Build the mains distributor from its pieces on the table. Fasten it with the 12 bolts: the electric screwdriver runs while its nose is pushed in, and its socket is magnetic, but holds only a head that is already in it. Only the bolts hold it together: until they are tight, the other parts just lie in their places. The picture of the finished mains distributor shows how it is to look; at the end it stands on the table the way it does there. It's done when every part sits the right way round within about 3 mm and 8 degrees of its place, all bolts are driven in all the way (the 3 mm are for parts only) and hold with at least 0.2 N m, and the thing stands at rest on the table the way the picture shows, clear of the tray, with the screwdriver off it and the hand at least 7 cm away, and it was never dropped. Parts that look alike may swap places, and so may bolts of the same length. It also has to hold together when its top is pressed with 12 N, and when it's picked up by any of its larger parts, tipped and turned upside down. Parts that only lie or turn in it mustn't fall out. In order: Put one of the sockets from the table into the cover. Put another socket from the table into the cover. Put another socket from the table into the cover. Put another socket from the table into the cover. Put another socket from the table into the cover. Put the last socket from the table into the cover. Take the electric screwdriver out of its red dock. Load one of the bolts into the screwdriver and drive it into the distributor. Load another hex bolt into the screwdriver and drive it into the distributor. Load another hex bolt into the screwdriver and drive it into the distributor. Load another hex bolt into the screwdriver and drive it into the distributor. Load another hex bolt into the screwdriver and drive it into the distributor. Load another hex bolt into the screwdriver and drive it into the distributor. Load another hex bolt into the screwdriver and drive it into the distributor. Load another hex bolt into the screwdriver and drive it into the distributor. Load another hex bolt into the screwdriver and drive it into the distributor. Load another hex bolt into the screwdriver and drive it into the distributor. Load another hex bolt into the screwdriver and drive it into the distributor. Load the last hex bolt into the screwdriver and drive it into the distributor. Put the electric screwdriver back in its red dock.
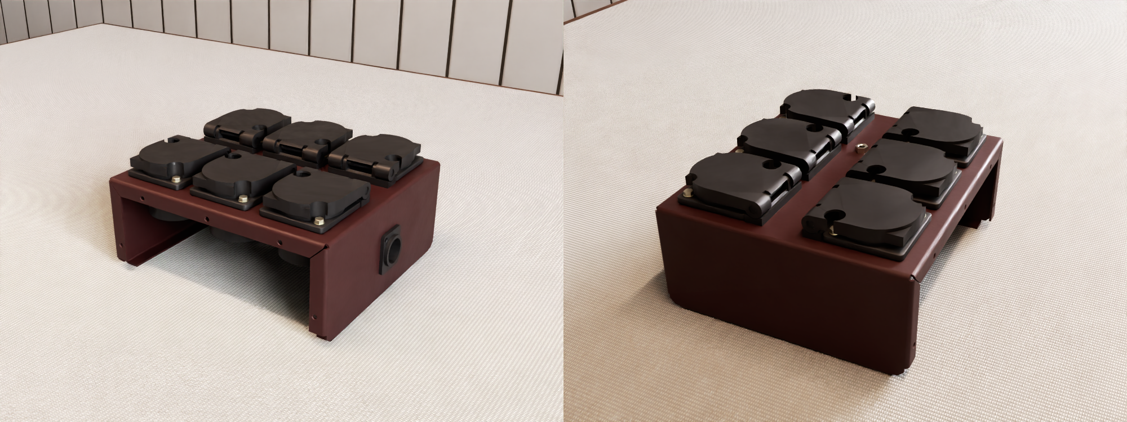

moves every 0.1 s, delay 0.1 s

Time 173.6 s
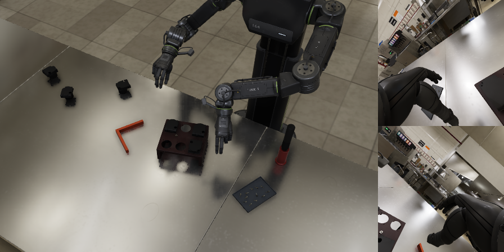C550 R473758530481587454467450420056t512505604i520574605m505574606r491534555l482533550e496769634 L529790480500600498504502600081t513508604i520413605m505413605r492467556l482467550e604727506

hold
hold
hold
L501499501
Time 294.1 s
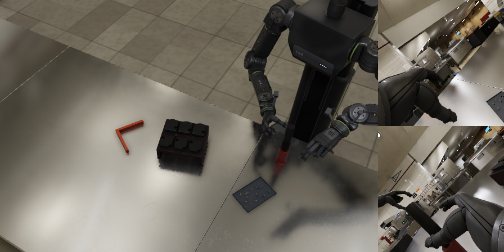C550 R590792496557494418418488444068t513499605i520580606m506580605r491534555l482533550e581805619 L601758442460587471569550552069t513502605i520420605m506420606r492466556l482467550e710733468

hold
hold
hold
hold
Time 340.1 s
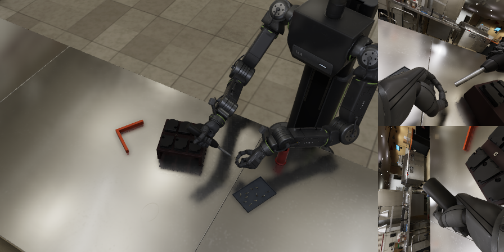C550 R510775465487483402425566498000t529554586i516530560m505528560r493525557l482524555e560785576 L545807473424553538531478593000t515466590i516456592m505464557r492465550l482466545e657796501

L500498501
Rm499508487
hold
hold
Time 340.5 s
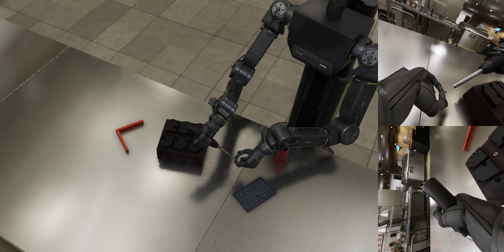C550 R510775465487483402425566498000t529554586i516530560m505528560r493525557l483524555e560785576 L545806473424553537531478593000t515466590i516456592m505464557r492465550l482466545e657796500

hold
hold
Rt499509494
hold
hold
Rl499511483
hold
Rm500508487
hold
hold
Rr498511484
Rl498510483
hold
hold
hold
hold
Rm501508487
Rr499511484
hold
Rl499511483
hold
Rm500508487
hold
hold
hold
Rm499508487
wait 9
Rm500508487
hold
hold
hold
hold
hold
hold
Rm501508487
hold
hold
hold
Rt498509495
Rr499511484
Rm500508487
hold
hold
Rm499508487
Rt498510493
hold
hold
hold
Rl498510483
hold
hold
hold
hold
Rt499509494 L499498501499501501500
Rm500509487 L495497500
Rl499511483 L493495500498502501500
L493494501
L495495501
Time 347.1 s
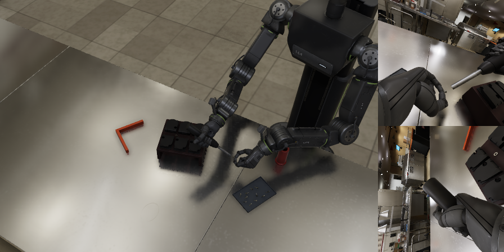C550 R510775465487483402425566498000t530554587i516530560m504528560r493525557l482524555e560785576 L544806473424553538532479593000t515466590i516456592m505464557r492465550l482466545e655795500

L498496501
L499497501
L500497501
Rm501508487
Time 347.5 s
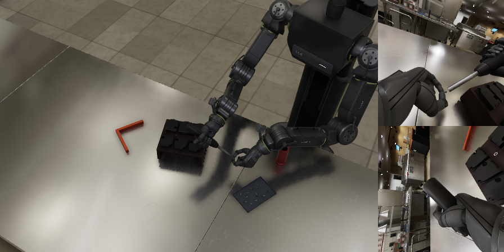C550 R510775465487483402425566498000t530554587i516530560m504528560r493525557l483524555e560785576 L542804473424553538533480592000t515466590i516456592m505464557r492465550l482466545e654795499

L500498501
hold
hold
hold
Rm500508487
hold
hold
hold
Rm499508487
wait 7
Ri502507485
hold
Rm500508487
hold
hold
hold
hold
hold
hold
Ri501507486
hold
hold
hold
Rm501508487
Le500498495
L500499501
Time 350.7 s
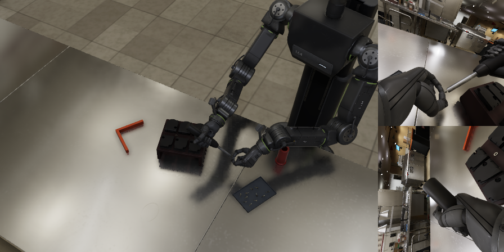C550 R510775465487483402425566498000t530554586i517530560m505528560r493525557l483524555e560785576 L542804473424553538533480592000t515466590i516456592m505464557r492465550l482466545e654794499

Le500496493
L499499502
Rm500508487 L499498502
Ri501507485 Le499496494
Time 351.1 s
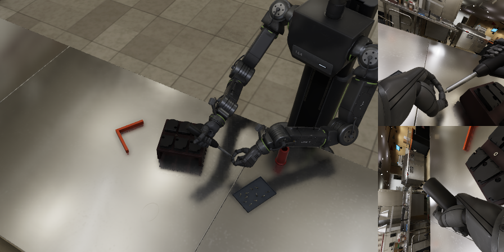C550 R510775465487483402425566498000t530554586i517530560m505528560r493525557l483524555e559785576 L541804473424553538533480592000t515466590i516456592m505464557r492465550l482466545e654794498

Rr498511484 L499498501
Rm499508487
L500498500
hold
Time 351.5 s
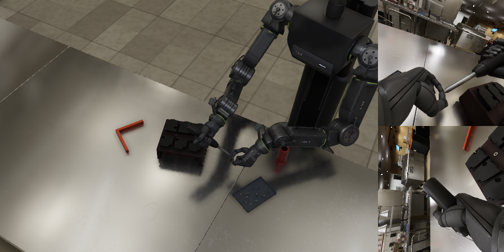C550 R510775465487483402425566498000t530554586i517530560m505528560r492525557l483524555e559785576 L541804473424553538533480592000t515466590i516456592m505464557r492465550l482466545e654793496

hold
hold
hold
Rr499511484
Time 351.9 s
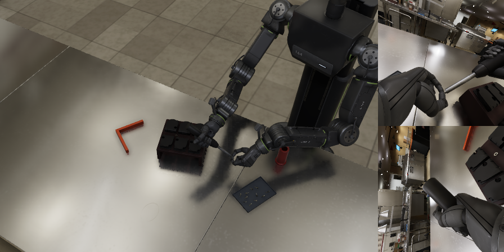C550 R510775465487483402425566498000t530554586i517530560m504528560r492525557l482524555e559785576 L541804473424553538533480592000t515467590i516456592m505464557r492465550l482466545e654793496

hold
hold
hold
hold
Rm500508487
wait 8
Rm501508487
Ri500507485
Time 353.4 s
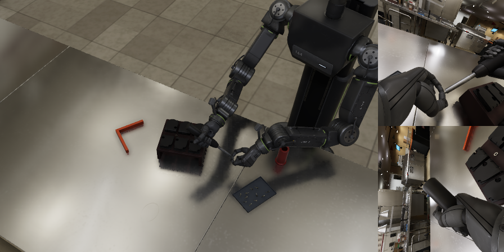C550 R510775465487483402425566498000t530554586i517530560m504528560r492525557l483524555e559785576 L541804473424553538533480592000t515467590i516456591m505464557r492465550l482466545e654793496

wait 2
Rt498509493
Ri501507485m500508487 L501500501
Rr499511484 L502500501
L502501501
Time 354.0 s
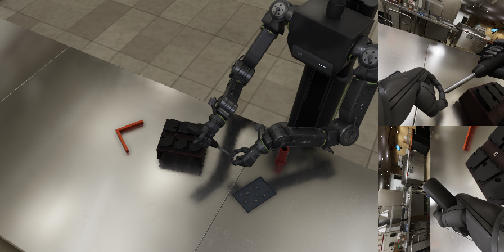C550 R510775465487483402425566498000t529554586i516530560m505528560r492525557l482524555e559785576 L541804473424553538533480592000t515467590i516456591m505464557r492465550l482466545e654793496

Rt499509495 L503500501
hold
Rm499508487 L502500501
hold
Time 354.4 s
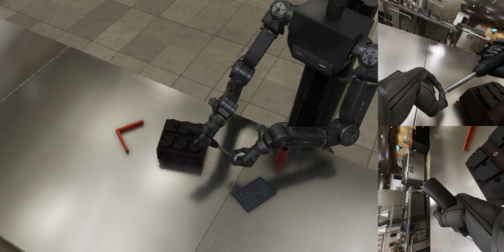C550 R510775465487483402425566498000t530554586i516530560m505528560r493525557l483524555e559785576 L541804473424553538533480592000t515467590i516456591m505464557r492465550l482466545e655793496

hold
hold
hold
hold
Ri502507485
hold
Rm500508487
hold
hold
hold
hold
Ri501507485
hold
Rl498510483
hold
hold
Rm501508487
hold
hold
hold
Rl499511482
Rm500508487
hold
hold
Rm499508487
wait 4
L501499500501499502500
L501498500503497505500
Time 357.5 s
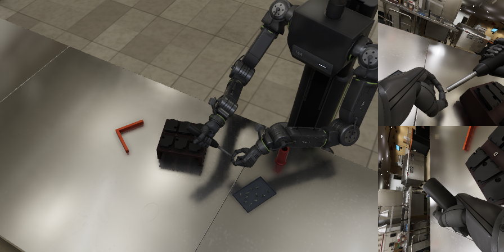C550 R510775465487483402425566498000t530554587i517530560m504528560r493525557l483524555e560785576 L541804473424553538533480592000t515467590i516456591m505464557r492465550l482466545e655793496

Rt498510493 L500498500504496506500
hold
L499498502502498502500
L499498502
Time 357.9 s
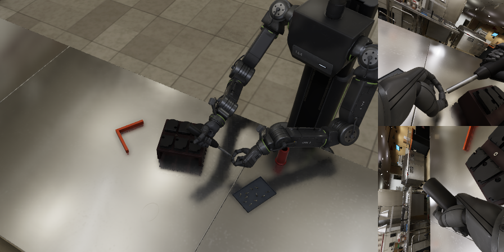C550 R510775465487483402425566498000t530554586i517530560m504528560r493525557l483524555e560785576 L541804473421548537531479593000t515467590i516456591m505464557r492465550l482466545e655794498

Rm500508487 L499498502
L499498501
hold
L500498501
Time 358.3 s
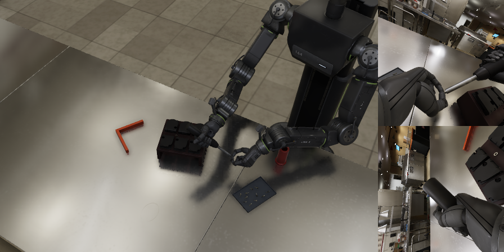C550 R510775465487483402425566498000t530554586i517530560m504528560r493525557l483524555e559785576 L541804473420547537530478593000t515467590i516456591m505464557r492465550l482466545e655794499

hold
hold
hold
hold
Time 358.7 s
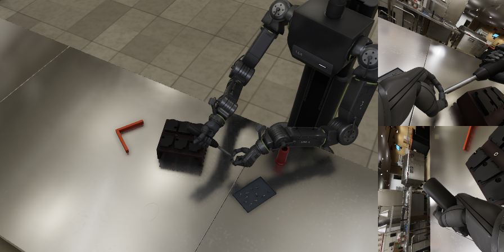C550 R510775465487483402425566498000t530554586i517530560m504528560r493525557l483524555e559785576 L541803473420547537530478593000t515467590i516456591m505464557r492465550l482466545e654794499

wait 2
Lt501498499
hold
Rt499509494m501508487l498510483
hold
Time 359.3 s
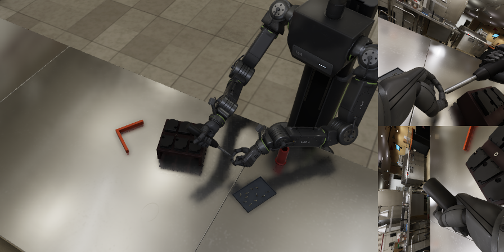C550 R510775465487483402425566498000t530554586i517530560m504528560r493525557l483524555e559785576 L541803473420547537530478593000t515467590i516456591m505464557r492465550l482466545e654794499

hold
Rt498509494
Rl499511483
Rm500508487
hold
Rm499508487
hold
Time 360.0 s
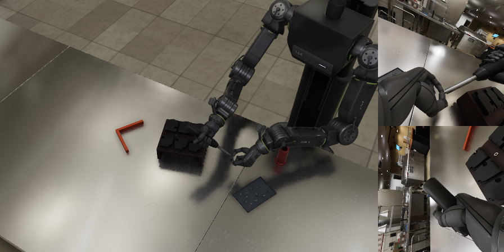C550 R510775465487483402425566498000t530554586i517530560m505528560r493525557l483524555e559785576 L541803473420547537530478593000t515467590i516456591m505464557r492465550l482466545e654794499

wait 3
Rr498511484
hold
L500498501
L499498501
L499497501
hold
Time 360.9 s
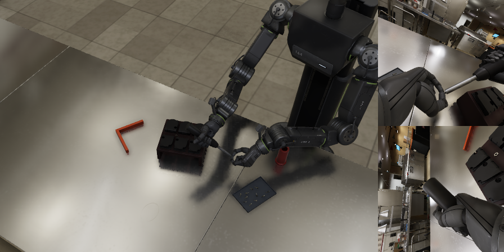C550 R510775465487483402425566498000t530554586i517530560m504528560r492525557l483524555e559785576 L540803473420547537530478593000t515467590i516456591m505464557r492465550l482466545e654794499

hold
hold
hold
Rl498510483
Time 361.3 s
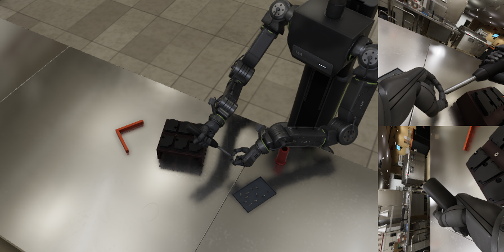C550 R510775465487483402425566498000t530554586i517530560m504528560r492525557l483524555e559785576 L540803473420547537530478593000t515467590i516456591m505464557r492465550l482466545e654794499

Rr499511484
hold
hold
Rm500508487
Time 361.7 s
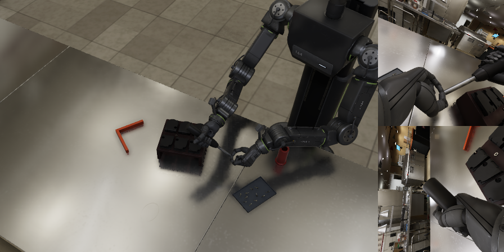C550 R510775465487483402425566498000t530554586i517530560m504528560r492525557l482524555e559785576 L540803473420547537530478593000t515467590i516456591m505464557r492465550l482466545e654794499

hold
hold
hold
Rl499511482
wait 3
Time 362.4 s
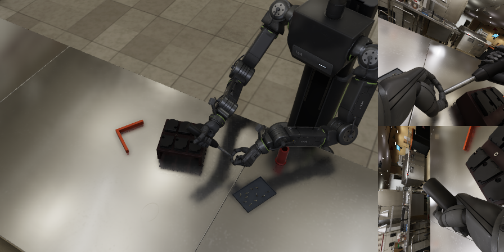C550 R510775465487483402425566498000t530554586i517530560m505528560r492525557l483524555e559785576 L540803473420547537530478593000t515467590i516456591m505464557r492465550l482466545e654794499

hold
hold
hold
hold
Rm501508487
hold
hold
hold
Rm500508487
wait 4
Rm499508487 Li500502500
hold
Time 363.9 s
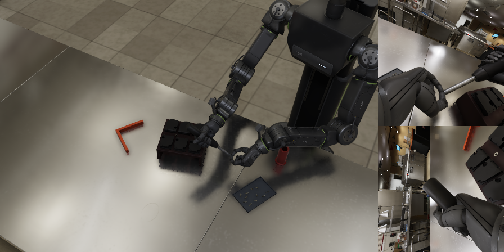C550 R510775465487483402425566498000t530554586i517530560m505528560r492525557l483524555e559785576 L540803473420547537530478593000t515467590i516456591m505464557r492465550l482466545e654794499

Rr499511484 L500499501i500502499
Li500501499
Lt500499500
Lt500501500i500499500
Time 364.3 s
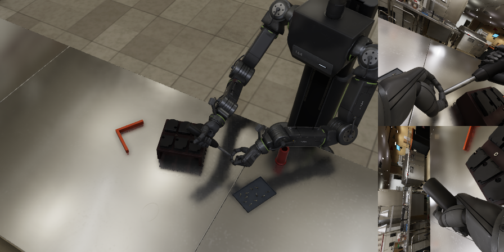C550 R510775465487483402425566498000t530554586i517530560m504528560r493525557l483524555e559785576 L540803473420547537530478593000t515467590i516456592m505464557r492465550l482466545e654794499

Rl499511483 Lt500502500i500498500
Lt500503500i500497500
Lt501504500i500497500
Lt501504500i500497500
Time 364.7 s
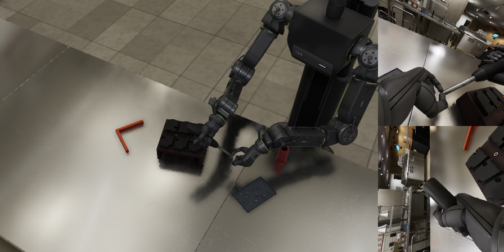C550 R510775465487483402425566498000t530554586i517530560m504528560r493525557l483524555e559785576 L540803473420547537530478593000t514469590i516453592m505464557r492465550l482466545e654794499

Rm500508487 Lt501504500
hold
Lt500500501i500498500m500500502r500500502l500500501
Rl498510483 Li499499500m500500504
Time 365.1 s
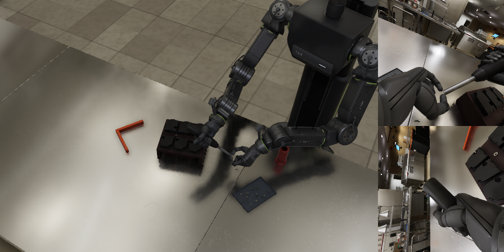C550 R510775465487483402425566498000t530554586i517530560m504528560r493525557l483524555e559785576 L540803473420547537530478593003t515473590i516451592m505464557r492465550l482466545e654794499

Ri500507485 L502500500t499498500m500500504l500500501
R500497502 L503501500m500500503r500500502l500500501
R495491502 Lm500500502r500501503l500501503
R491482504501500501500i501507485 Lr500501503
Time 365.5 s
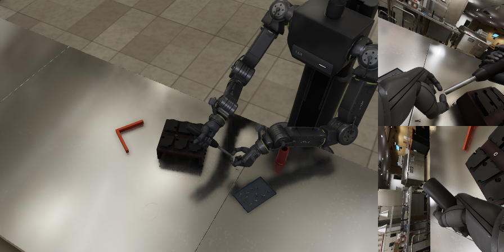C550 R510775465487483402425566498000t530554586i516530560m504528560r493525557l482524555e559785576 L540803473420547537530478593002t514471591i515450592m505464561r492465553l482466547e654794499

R489472505501500504500 Ll501501502
R487467506502499509500
R484473507502498514500m501508487l499511483e481487506
R479482508503498519500
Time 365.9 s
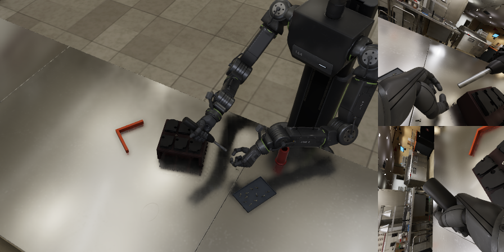C550 R506767467489483402421562499000t530554586i516530560m504528560r493525557l482524555e556783576 L540803473420547537530478593002t514471590i515450592m505464562r492466555l482467550e654794499

R475491509503497522500
R474493510503497523500
R474494510503497523500e490493507 L501499501
R475494510504497523500m500508487
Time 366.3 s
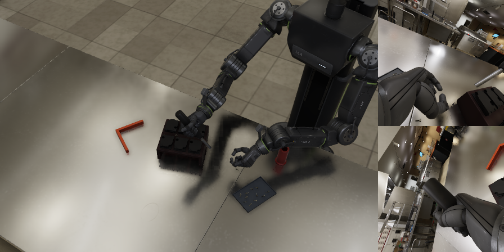C550 R498763469496485401409541498000t530554586i516530560m505528560r493525557l482524555e550779579 L540803473420547537530478593002t514471590i515450592m505464562r492466555l482467550e654794499

R475493510504498524500i502507485
R475492510503498524500
R474493510503498523500
R475494510503497522500m499508487
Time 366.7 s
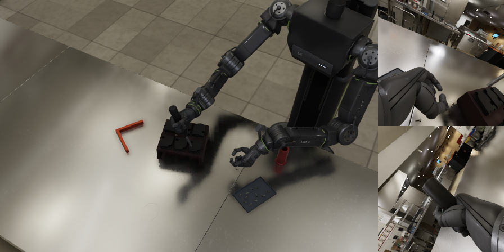C550 R489761472503488401401514496000t530554586i517530560m505528560r493525557l482524555e547777581 L540803473420547537530478593002t514471590i515450592m505464562r492466555l482467550e654794499

R477495510503497521500
R482499509503498518500
R488505507502499513500
R495510504
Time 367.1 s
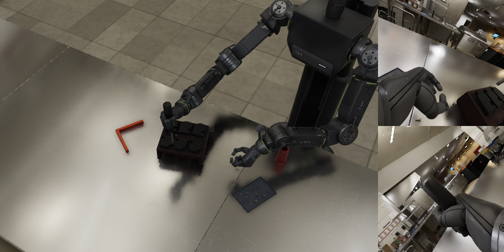C550 R481761475508492401401491493000t530554586i517530560m504528560r493525557l482524555e544773581 L540803473420547537530478593002t514471590i515450592m505464562r492466555l482467550e654794499

R499509502501500503500
R501505500
R501502500
R502501500i501507485
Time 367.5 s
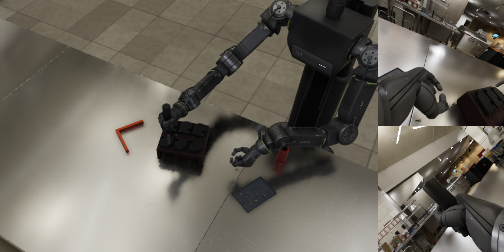C550 R480764476509493401401487492000t530554586i517530560m504528560r493525557l482524555e545774580 L540803473420547537530478593002t514471590i515450592m505464562r492466555l482467550e654794499

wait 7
Rm500509487
hold
hold
hold
hold
hold
hold
Rl499511482
hold
hold
Rr498512485
hold
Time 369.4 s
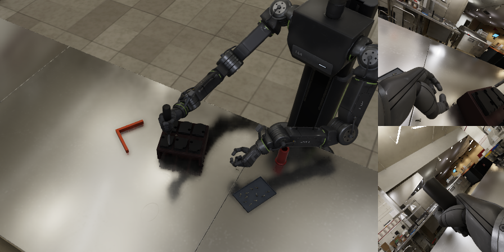C550 R480765475508493401401487492000t530554586i516530560m505528560r493525557l482524555e545774579 L540803473420547537530478593002t514471590i515450592m505464562r492466555l482467550e654794499

hold
Rr499512485
Rl499511483
hold
hold
hold
hold
hold
hold
hold
hold
hold
hold
hold
Rl498510483
hold
hold
Rr499512486
Rl499511483
hold
hold
hold
hold
Rm500509488
Rr498512485
hold
Ri502507485
hold
hold
hold
hold
hold
hold
hold
hold
hold
hold
hold
Rl499511483
hold
hold
hold
Rm499509487
Ri501507485r499512485
hold
hold
hold
hold
hold
Rm500509487
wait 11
Rm500508487
hold
hold
hold
Rl498511483
hold
hold
hold
hold
hold
hold
hold
hold
hold
Rl499511483
hold
hold
hold
hold
hold
hold
hold
hold
hold
Rm500509487
hold
hold
hold
hold
Ri502507486r498512485
hold
hold
hold
hold
hold
hold
hold
hold
hold
Ri501507485
hold
hold
Rr499512485l499511484
hold
hold
hold
hold
hold
hold
hold
hold
hold
Rl498510483
hold
hold
hold
hold
hold
Rl499511483
hold
hold
hold
hold
hold
hold
hold
hold
hold
hold
Rm499509487
hold
hold
hold
hold
hold
hold
Rl499510482
hold
hold
Rm500509488
hold
hold
hold
hold
hold
hold
hold
hold
hold
Rm500509487
R501497502
R501491506
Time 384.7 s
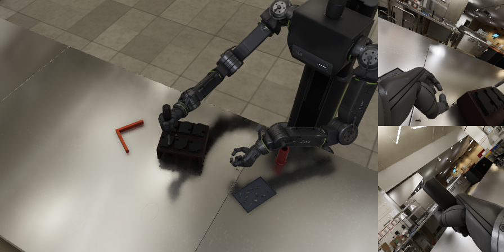C550 R480765475508493401401487492000t530554586i516530560m505528560r493525557l482524555e545774579 L540803473420547537530478593002t514471590i515450592m505464562r492466555l482467550e654794499

R500486513
R499483526
R499483539
R498483550
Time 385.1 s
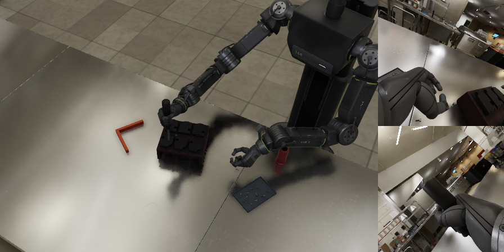C550 R480761480508493401401487493000t530554586i516530560m505528560r493525557l482524555e543774584 L540803473420547537530478593002t514471590i515450592m505464562r492466555l482467550e654794499

R498483555
R498484555
R500486549500499501500
R501489538i502507486
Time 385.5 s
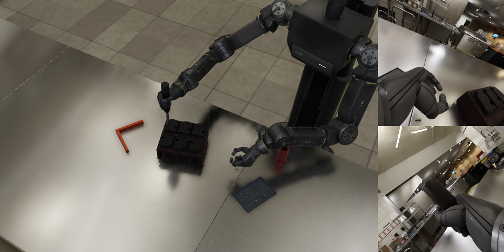C550 R478756498508493401401487493000t530555586i516530560m505528560r493525557l482524555e538774603 L540803473420547537530478593002t514471590i515450592m505464562r492466555l482467550e654794499

R501491526
R501495514
Rl499511483
hold
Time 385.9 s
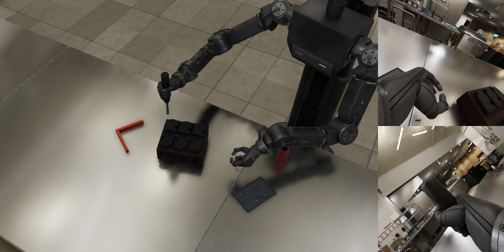C550 R478753507508493401401487493000t530555586i517530560m505528560r493525557l482524555e536773614 L540803473420547537530478593002t514471590i515450592m505464562r492466555l482467550e654794499

R502498501
hold
hold
hold
hold
hold
hold
hold
Ri501507486
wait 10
Ri501507485
L503501500498502498500
Rm500508487 L504504500495503495500
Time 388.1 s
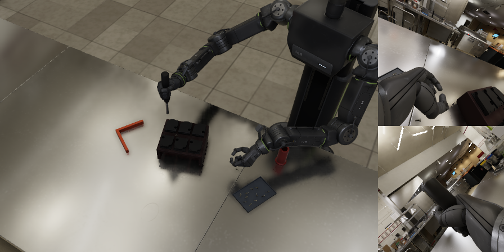C550 R478753507509493401401486492000t530555586i516530560m505528560r493525557l482524555e536773614 L540803473420547537530478593002t514471590i515450592m505464562r492466555l482467550e654794499

L506507500492505490500
L507510500490506487500i500501500
L508511501488507484500e497489485
L509512501487508482500
